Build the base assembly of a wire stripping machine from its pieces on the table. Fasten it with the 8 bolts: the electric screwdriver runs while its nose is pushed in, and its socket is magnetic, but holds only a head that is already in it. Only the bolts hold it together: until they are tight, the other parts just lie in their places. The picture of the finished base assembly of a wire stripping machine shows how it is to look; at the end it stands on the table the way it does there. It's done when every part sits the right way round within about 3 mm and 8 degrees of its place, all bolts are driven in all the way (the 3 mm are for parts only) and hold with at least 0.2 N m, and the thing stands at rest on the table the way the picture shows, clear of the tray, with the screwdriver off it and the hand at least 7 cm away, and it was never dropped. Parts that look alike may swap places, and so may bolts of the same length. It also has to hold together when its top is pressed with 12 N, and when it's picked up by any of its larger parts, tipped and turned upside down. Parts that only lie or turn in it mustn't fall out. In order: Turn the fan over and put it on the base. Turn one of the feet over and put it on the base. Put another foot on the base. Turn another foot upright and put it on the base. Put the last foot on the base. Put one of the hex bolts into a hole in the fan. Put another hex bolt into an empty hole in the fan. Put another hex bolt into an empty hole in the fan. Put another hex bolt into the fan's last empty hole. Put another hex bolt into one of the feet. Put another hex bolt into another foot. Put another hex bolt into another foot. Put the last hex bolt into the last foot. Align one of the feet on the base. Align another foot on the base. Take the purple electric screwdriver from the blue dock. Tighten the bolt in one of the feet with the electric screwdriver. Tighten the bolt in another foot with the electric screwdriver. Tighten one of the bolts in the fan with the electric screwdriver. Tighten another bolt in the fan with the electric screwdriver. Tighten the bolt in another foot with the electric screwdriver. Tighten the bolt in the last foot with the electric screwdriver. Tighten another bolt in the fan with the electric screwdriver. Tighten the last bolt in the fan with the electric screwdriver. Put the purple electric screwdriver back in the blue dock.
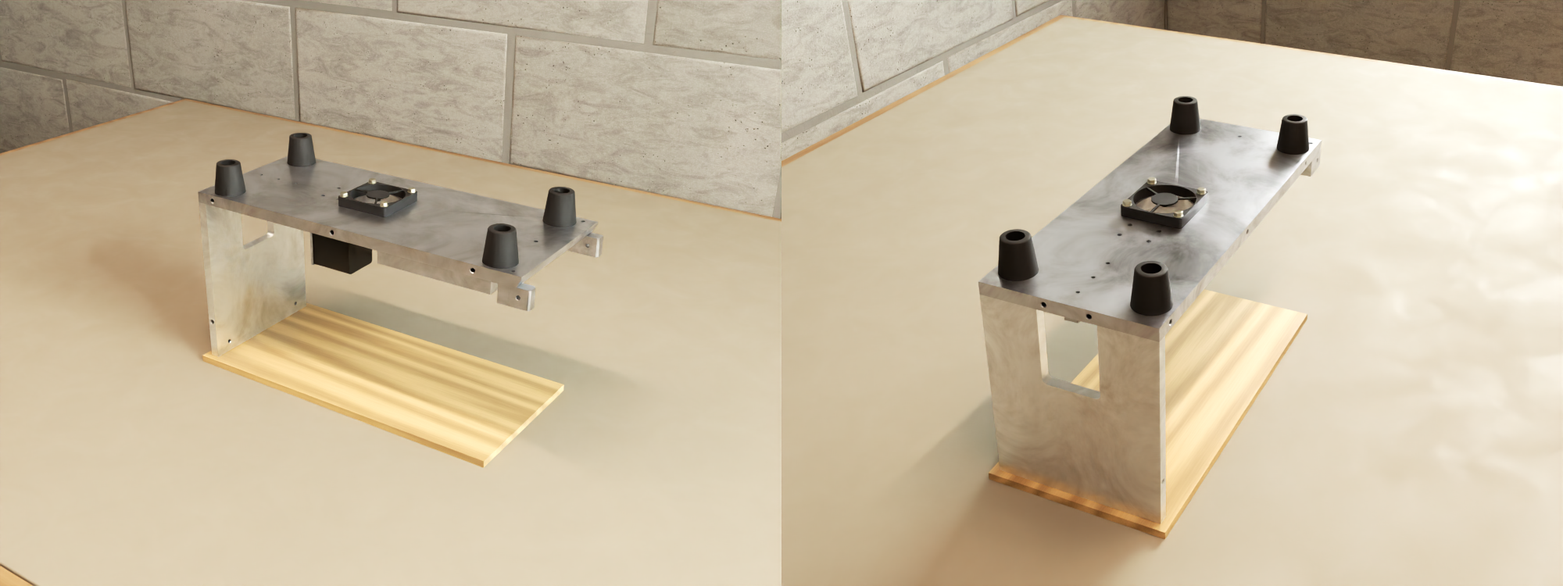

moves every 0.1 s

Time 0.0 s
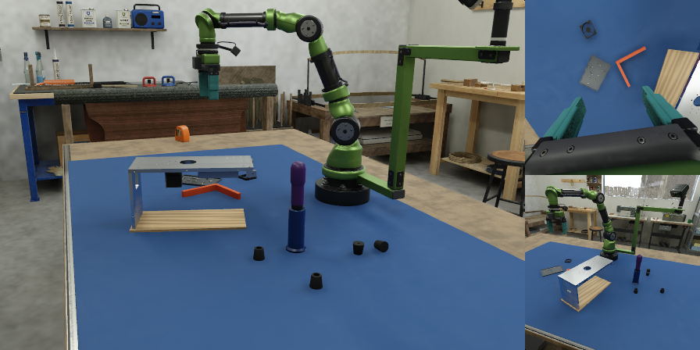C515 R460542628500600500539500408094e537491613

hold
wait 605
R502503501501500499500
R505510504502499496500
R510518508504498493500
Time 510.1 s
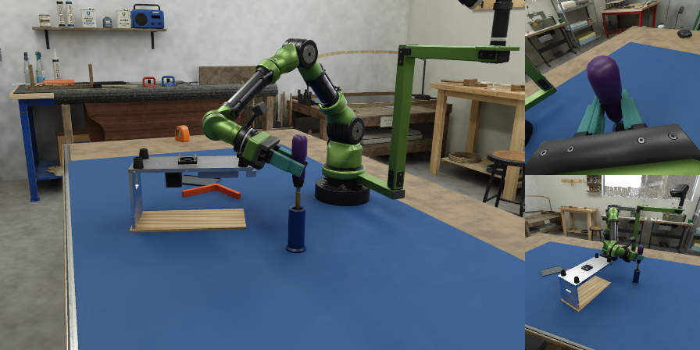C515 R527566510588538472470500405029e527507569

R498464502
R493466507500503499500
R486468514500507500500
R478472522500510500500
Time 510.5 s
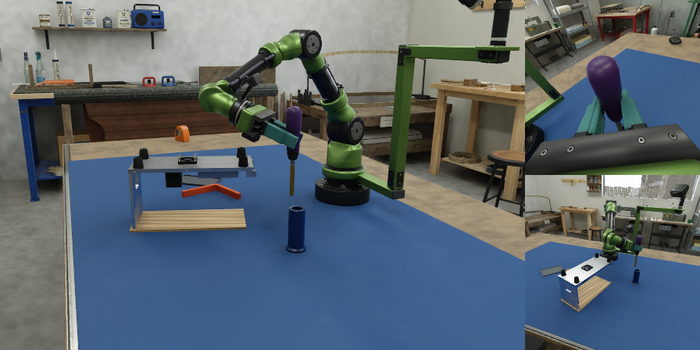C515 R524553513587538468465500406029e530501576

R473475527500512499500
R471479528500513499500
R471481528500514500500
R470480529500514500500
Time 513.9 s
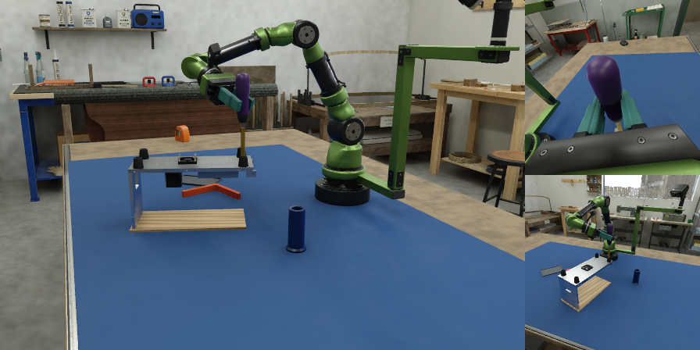C515 R493537543563537432426500432029e531494594

R500500500
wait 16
R500500500
R500501501
R500503501
R501504500
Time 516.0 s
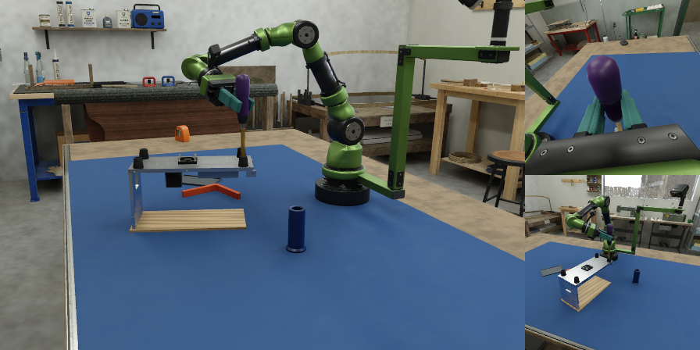C515 R493538543563537432426500433029e531494594

R501504500
R500505500
R500503500
R500504501
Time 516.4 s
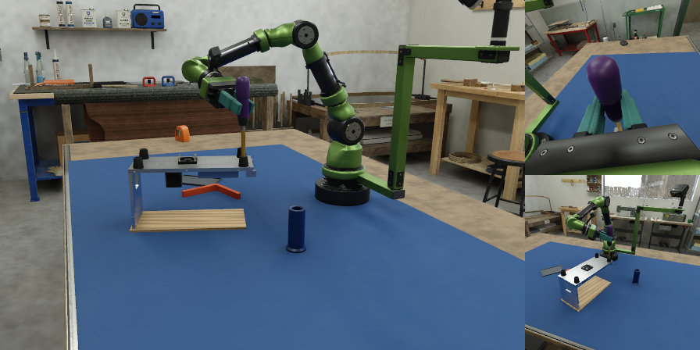C515 R493539543563537431426500433029e530494594

hold
hold
R501503500
hold
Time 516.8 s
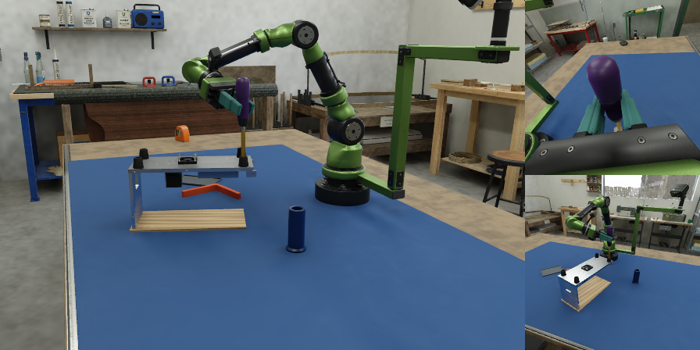C515 R493540543563537431426500433029e530494594

hold
hold
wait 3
R500503500
hold
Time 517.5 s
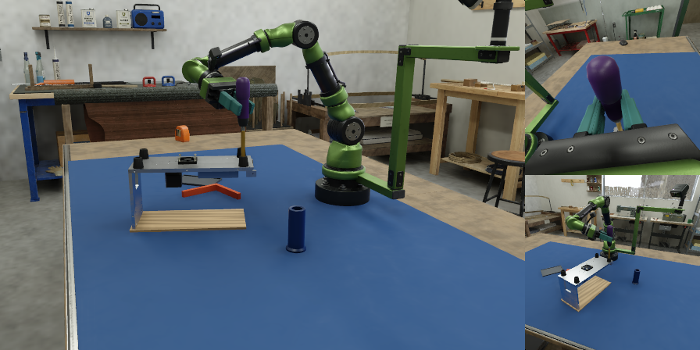C515 R493540543562537431426499433029e530494594

R500504500
hold
hold
hold
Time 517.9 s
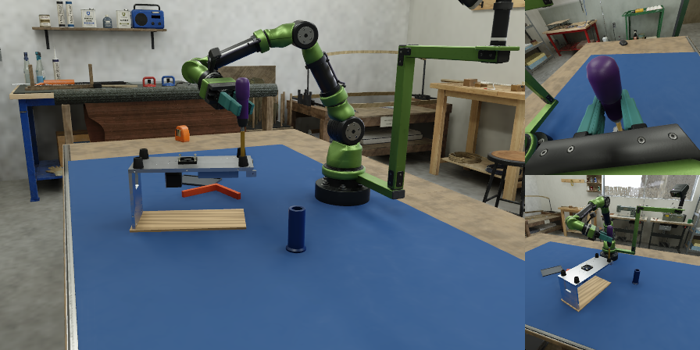C515 R493540543563537431426500433029e530495594

hold
R500502501500500500500
hold
hold
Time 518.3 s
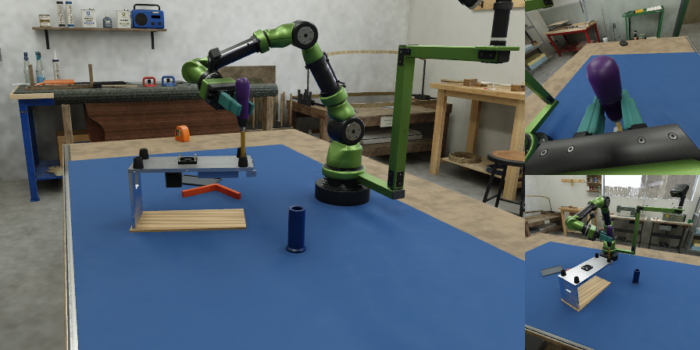C515 R493540543563536431426500433029e530495594

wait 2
R501500500
R501498500
R500497500501500500500
R500496500
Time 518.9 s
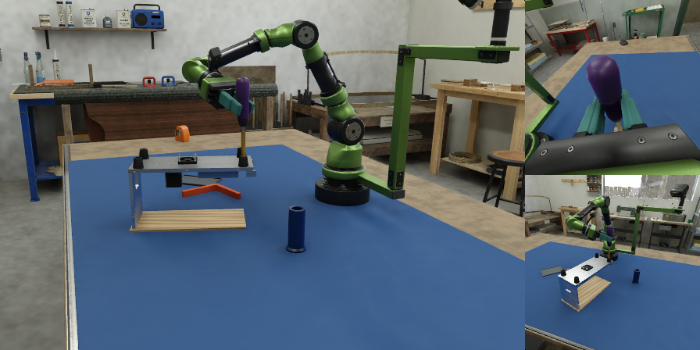C515 R493539543563537431426500433029e530494594

R500497500
R501498499
hold
R500499500
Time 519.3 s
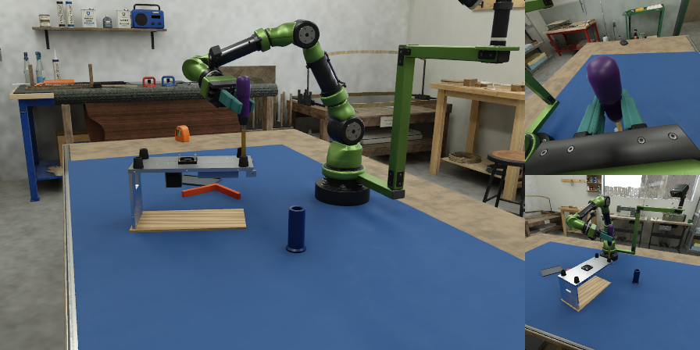C515 R493539542563537432426500433029e531494594

hold
hold
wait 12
R499501500
R499502501
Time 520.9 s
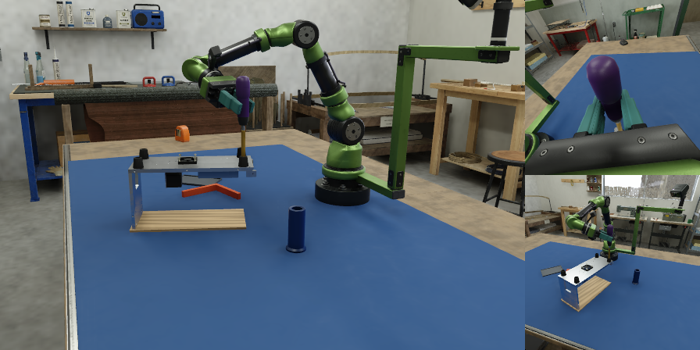C515 R493539543563537431426500433029e531494594

R500502501
R500502500
R500502499
R500502499
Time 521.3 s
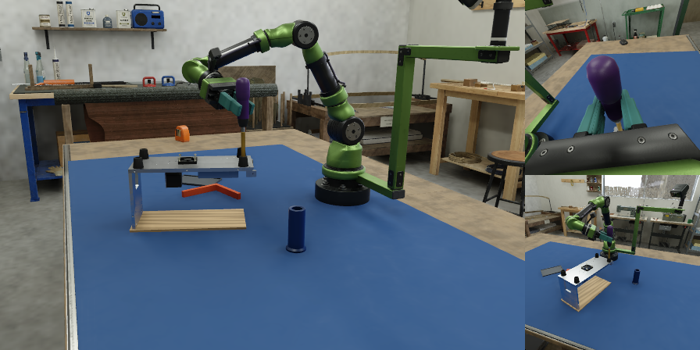C515 R493540543563537431426500433029e530494594

R500502500
hold
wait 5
R501502500
R501503500
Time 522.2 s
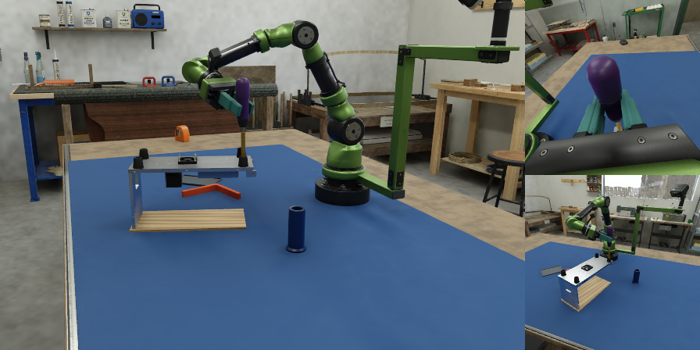C515 R493540543562537431426500433029e530494594

R500504500
hold
R500503501
hold
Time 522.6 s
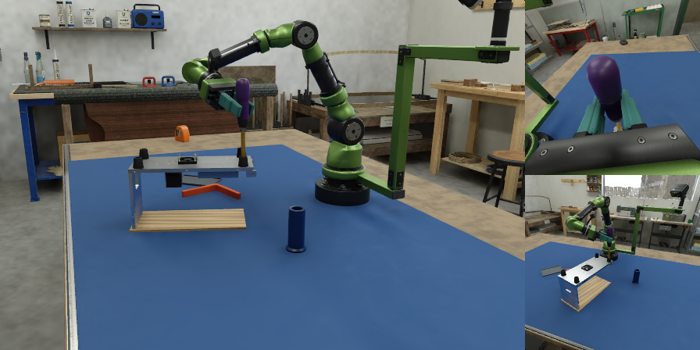C515 R493540543563537431426500433029e530495594

R501504501
hold
R501504500
R501505500
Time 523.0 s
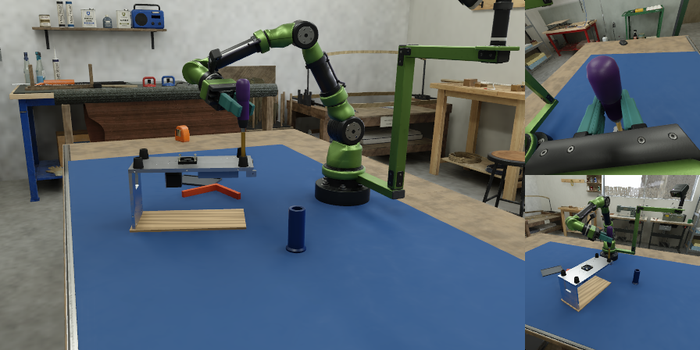C515 R493541543562537431426500433029e530494594

hold
R500504500
R500503500
hold
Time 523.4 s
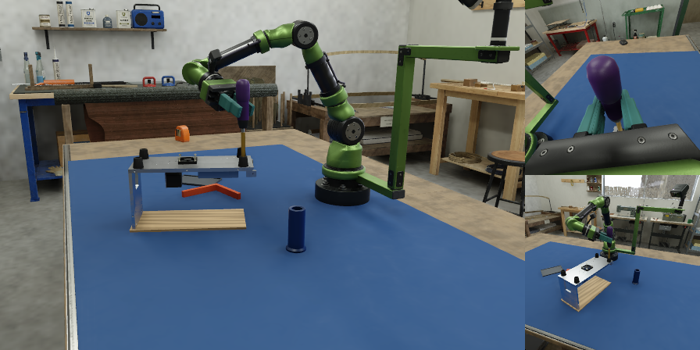C515 R493541543562537431426500433029e530495594

hold
hold
hold
R500504501
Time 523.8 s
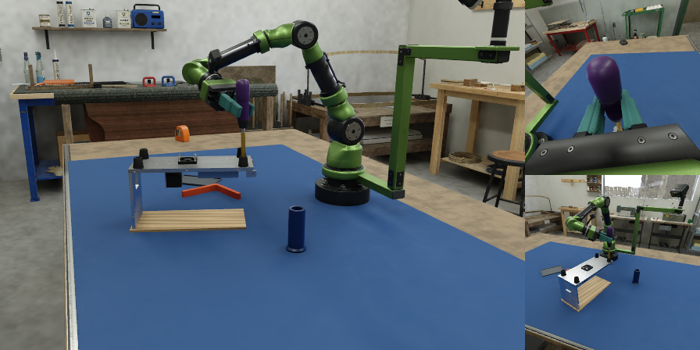C515 R493541543562537431426500433029e530495594

hold
hold
R500504500
hold
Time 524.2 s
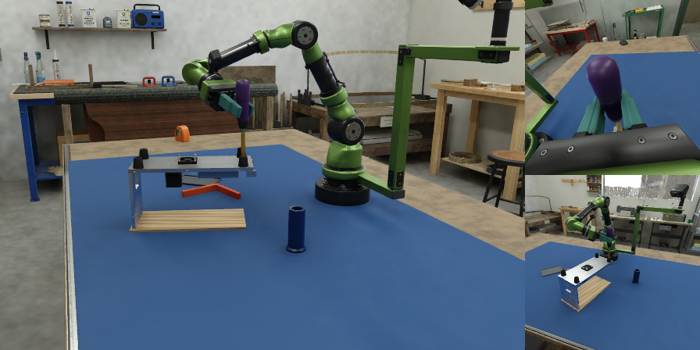C515 R493541543563537431426500433029e530495594

R500505500
hold
hold
hold
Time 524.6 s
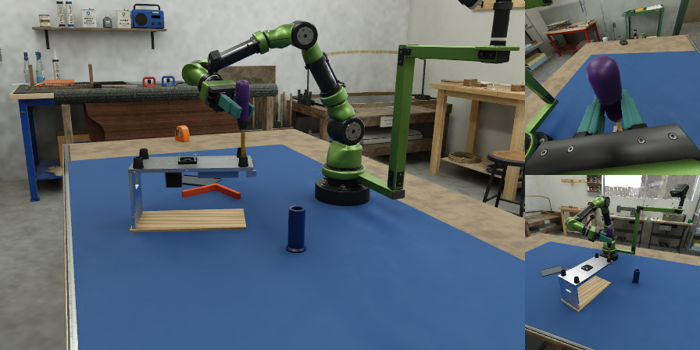C515 R493541543563537431426500433029e530495594

R501504501
hold
hold
hold
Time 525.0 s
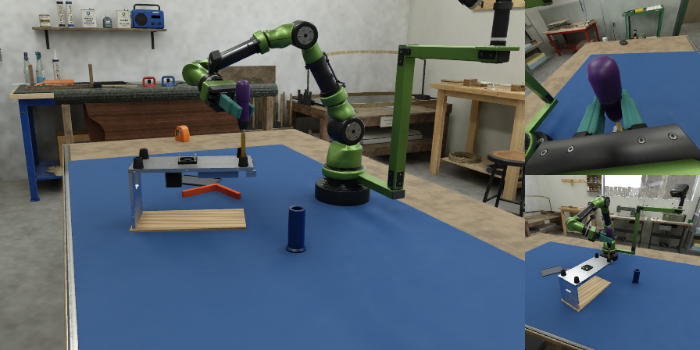C515 R493542543562537431426500433029e530495594

hold
R500504500
hold
hold
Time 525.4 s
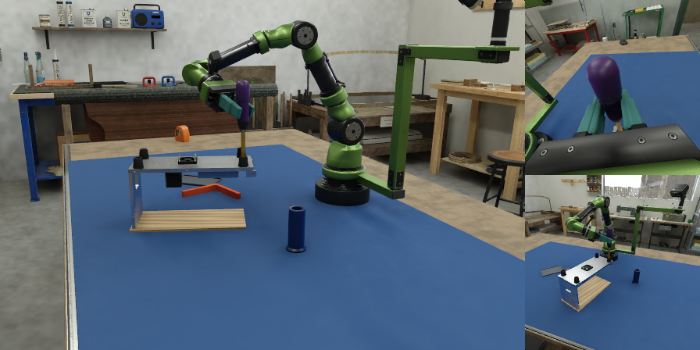C515 R493542543563537431426500433029e530495594

R501504500
hold
hold
hold
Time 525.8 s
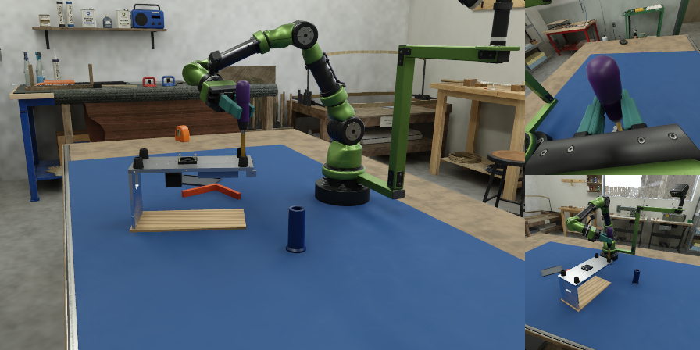C515 R493542543562537431426500433029e530495594

R500504500
hold
R500504500
R500504500
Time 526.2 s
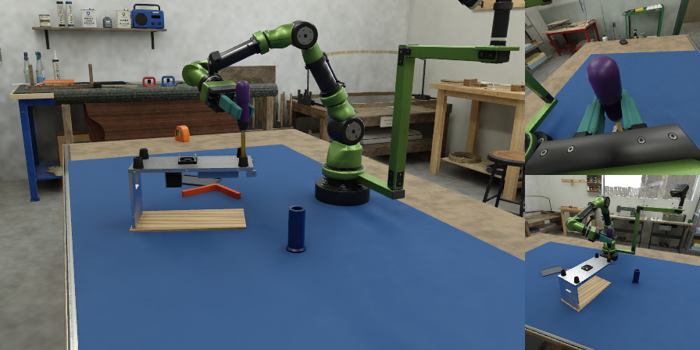C515 R493542543563537431426500433029e530495594

hold
R500504501
hold
R501505501
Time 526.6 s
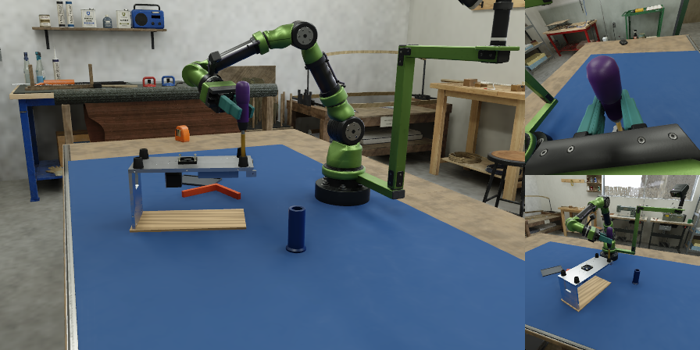C515 R493542543563537431426500433029e530495594

hold
hold
R500504500
hold
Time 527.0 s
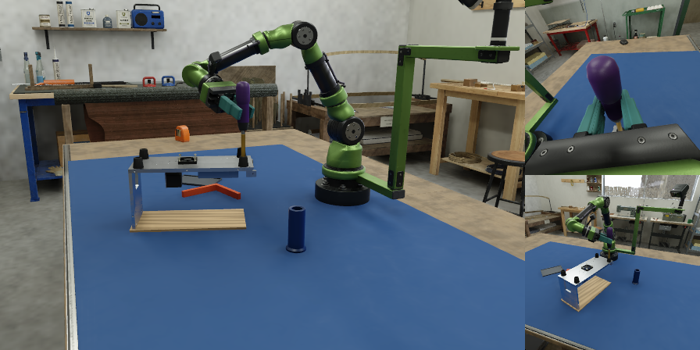C515 R493542543563537431426500432029e530495594

hold
hold
hold
hold
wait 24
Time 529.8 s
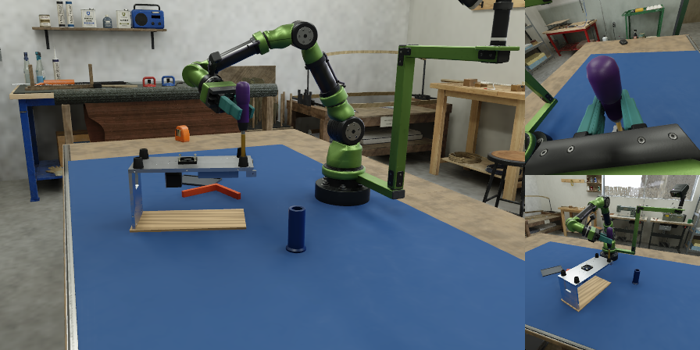C515 R493542543562537431426500433029e530495594

hold
hold
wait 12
R500498501
R500491502
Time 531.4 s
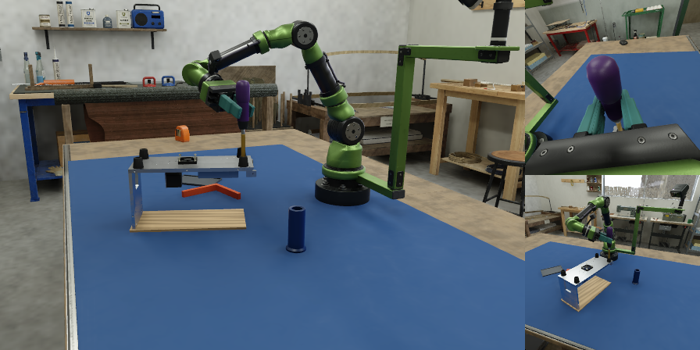C515 R493541543563537431426500432029e530495594

R500484504
R500476507501501500500
R498483520501504500500
R496491534501507500500
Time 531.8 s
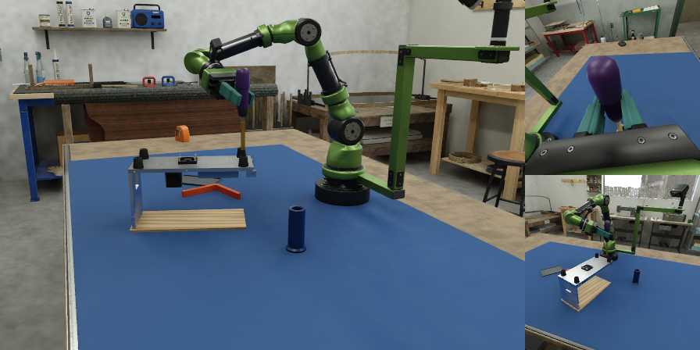C515 R493534549560537429423500436029e533493597

R495496538500508500500
R495498535500508500500
R496500529499506500500
R497503523499505500500
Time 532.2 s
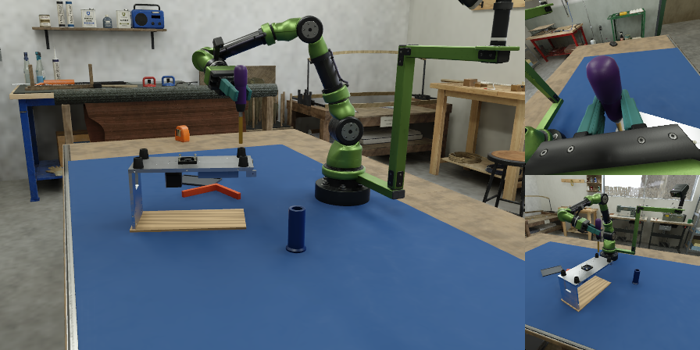C515 R490534564551537423417500445029e536491603

R499506514
R500507506
R500505501
R500502500
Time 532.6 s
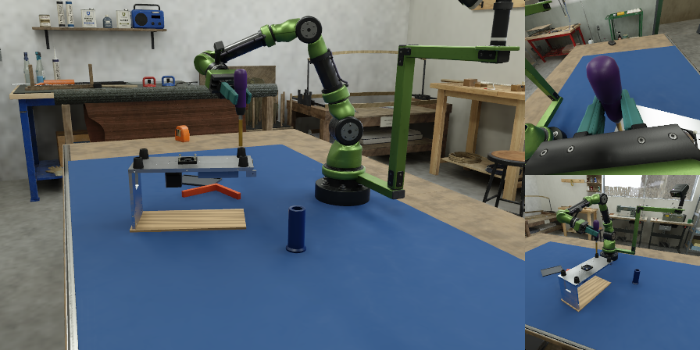C515 R490536566550537422416500446029e535491604

hold
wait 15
R501500500
R501501500
R501501500
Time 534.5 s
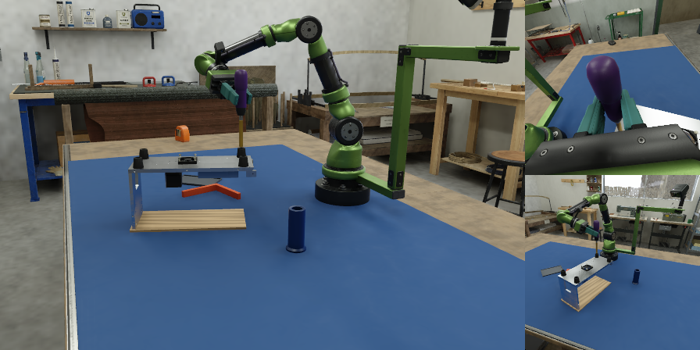C515 R490537566550537422416500446029e535491604

hold
R500501500
R500503500
R500504500
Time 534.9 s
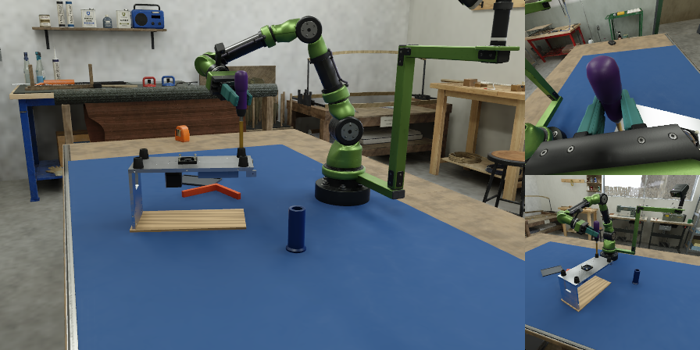C515 R490537566550537422416500446029e535491604

R500504501
R500504501
R500504501
R500503500
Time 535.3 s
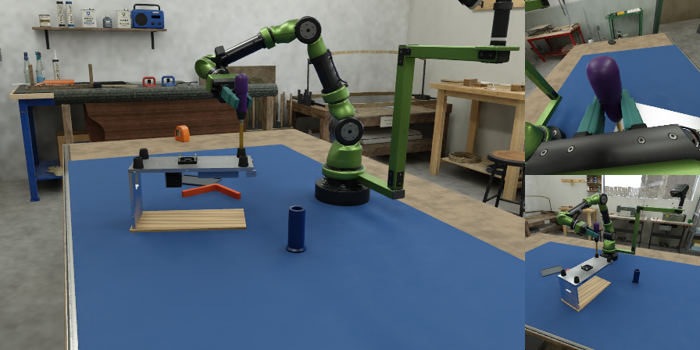C515 R491539567550537422416499446029e535491604

R501504500
hold
hold
hold
